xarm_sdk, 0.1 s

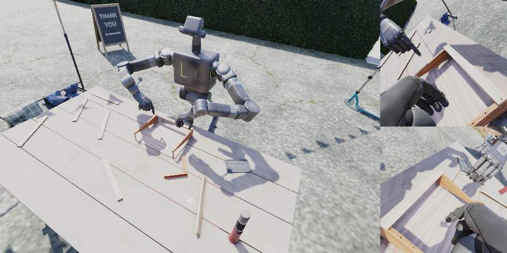R 399 -143 159, 0 0 -100, -10 99 0, 65, tips 15 -6 124, 15 103 124, 6 44 74, -10 40 66, -21 39 60. L 396 161 161, 0 0 -100, 11 99 0, 40, tips 15 -20 125, 21 -74 125, 4 -74 126, -13 -75 122, -27 -77 109. Base. Camera 1210 611 948, -68 -35 -65, -50 87 5
right.set_servo_cartesian([398.8, -143.1, 158.6, -179.7, -0.2, -174.2])
right.set_gripper_position(572)
right.move_thumb(15.2, -6.4, 124.1)
right.move_index(15.1, 102.8, 124.3)
right.move_middle(6.3, 43.7, 74.3)
right.move_ring(-9.9, 40.1, 66.4)
right.move_little(-21.3, 38.7, 59.7)
left.set_servo_cartesian([395.5, 160.6, 161.1, -180.0, -0.2, 173.6])
left.set_gripper_position(350)
left.move_thumb(14.8, -19.5, 124.5)
left.move_index(20.9, -74.0, 125.5)
left.move_middle(4.3, -74.2, 125.6)
left.move_ring(-12.7, -74.7, 121.8)
left.move_little(-27.4, -76.7, 109.3)
base.move(0.0, 0.0, 0.0)

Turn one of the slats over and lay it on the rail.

right.set_servo_cartesian([408.1, -153.1, 158.5, -179.7, -0.3, -180.7])
right.set_gripper_position(415)
right.move_thumb(15.2, 6.6, 120.1)
right.move_index(15.2, 88.8, 122.3)
right.move_middle(6.0, 43.5, 73.9)
right.move_ring(-10.0, 40.4, 65.9)
right.move_little(-21.1, 38.6, 59.3)
left.set_servo_cartesian([395.5, 160.5, 161.1, -180.0, -0.2, 173.6])
left.set_gripper_position(353)
left.move_thumb(14.9, -19.3, 124.5)
left.move_index(20.9, -74.1, 125.5)
left.move_middle(4.3, -74.3, 125.6)
left.move_ring(-12.7, -74.8, 121.8)
left.move_little(-27.3, -76.7, 109.3)
